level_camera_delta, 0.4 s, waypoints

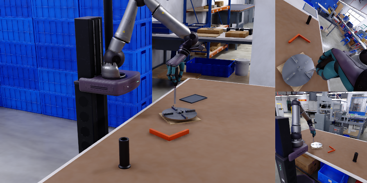R 194 489 1833, -2 100 -6, -79 -5 -61, 19, tips 16 31 123, 23 62 124, 6 67 124, -10 43 56, -22 42 50. Base. Camera 682, 0 29 96, 100 1 0

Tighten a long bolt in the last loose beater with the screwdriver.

R499502499500500500485t500527489i499492497m500484492r500499500l500500500
